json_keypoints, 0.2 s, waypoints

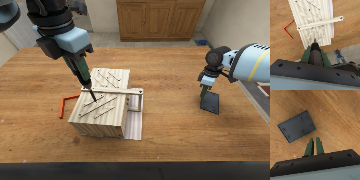R 533 -363 86, -23 -6 -97, -78 62 14, 9. L 418 151 348, 0 0 -100, -51 -86 0, 29. Base. Camera 180 -1 568, 62 0 -78, -1 -100 0
{"right": {"points": [560.1, -355.4, 202.6, 544.1, -372.2, 84.0, 521.3, -354.0, 88.2]}, "left": {"points": [417.7, 151.2, 467.9, 405.1, 129.9, 347.9, 430.1, 172.5, 347.9]}, "base": [0.0, 0.0, 0.000]}

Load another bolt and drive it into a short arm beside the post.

{"right": {"points": [553.7, -376.8, 195.1, 550.2, -389.8, 74.9, 524.7, -374.9, 77.7]}, "left": {"points": [417.5, 151.2, 469.0, 412.4, 142.4, 349.0, 422.6, 159.8, 349.0]}}
